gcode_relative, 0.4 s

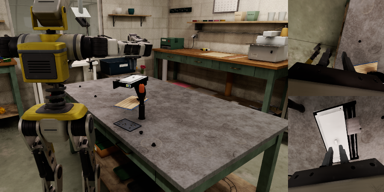R 524 -365 1036, 0 0 -100, 49 87 0, 20. L 557 126 1037, -1 0 -100, 55 -84 -1, 38. Base. Camera -1004 -429 1336, 95 -1 -32, -1 -100 0

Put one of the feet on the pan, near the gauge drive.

T1 G91 G1 X-1.3 Y-1.6 Z0.9
T2 G91 G1 X0.4 Y-1.3 Z-0.1 A0.0 B0.0 C-0.2 S38.3
M100 (base) 0.0 0.0 -0.3
